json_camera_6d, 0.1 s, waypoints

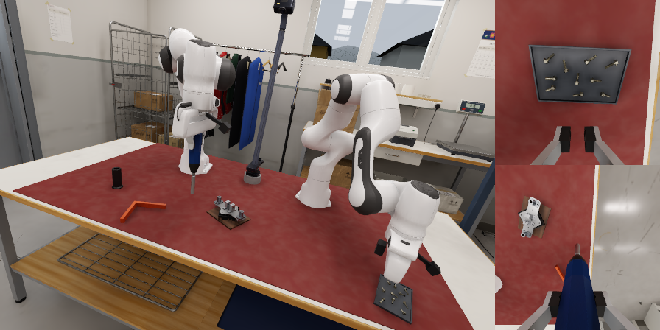R -160 -68 743, -13 93 35, -31 29 -90, 34. L 429 321 734, -14 92 36, -53 23 -81, 15. Camera 576, 13 -93 -35
{"right": {"position": [-0.160, -0.068, 0.743], "rotation": [0.941, 0.228, -0.251, -0.312, 0.292, -0.904], "gripper": 0.034}, "left": {"position": [0.429, 0.321, 0.734], "rotation": [0.835, 0.301, -0.461, -0.533, 0.234, -0.813], "gripper": 0.015}}

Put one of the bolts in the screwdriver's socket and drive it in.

{"right": {"position": [-0.161, -0.070, 0.743], "rotation": [0.938, 0.230, -0.259, -0.320, 0.291, -0.901], "gripper": 0.024}, "left": {"position": [0.442, 0.326, 0.727], "rotation": [0.816, 0.307, -0.490, -0.561, 0.216, -0.799], "gripper": 0.015}}
